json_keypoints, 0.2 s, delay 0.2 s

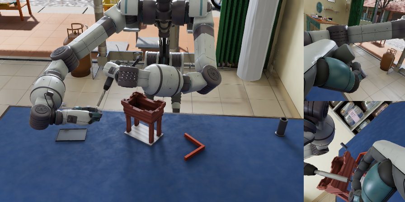R 724 -271 981, -86 42 -31, 45 89 -6, 0, tips 25 50 133, 28 66 134, 9 55 86. L 545 -194 1070, -73 9 -68, 31 93 -21, 0, tips 48 -80 126, 30 -52 80, 7 -50 81. Base. Camera 1868 71 1803, -83 -7 -55, -8 100 0
{"right": {"points": [827.2, -320.9, 1017.8, 719.9, -280.0, 981.7, 729.0, -262.2, 980.4], "thumb": [24.9, 50.5, 132.7], "index": [27.8, 65.6, 134.3], "middle": [9.0, 54.7, 86.3]}, "left": {"points": [632.3, -204.5, 1151.2, 547.8, -184.9, 1067.8, 541.6, -203.4, 1072.0], "thumb": [47.6, -80.0, 125.8], "index": [30.2, -51.9, 80.3], "middle": [7.3, -50.2, 80.5]}, "base": [0.0, 0.0, 0.000]}

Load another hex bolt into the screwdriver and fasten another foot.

{"right": {"points": [826.0, -320.2, 1020.7, 718.3, -279.6, 985.3, 727.6, -261.4, 983.9], "thumb": [25.2, 52.7, 131.8], "index": [28.9, 62.9, 132.6], "middle": [9.0, 54.7, 86.4]}, "left": {"points": [631.6, -204.3, 1152.8, 547.8, -184.9, 1068.5, 541.6, -203.5, 1072.8], "thumb": [43.5, -88.2, 120.0], "index": [31.8, -57.0, 70.4], "middle": [6.7, -53.1, 75.5]}, "base": [0.0, 0.2, 0.000]}
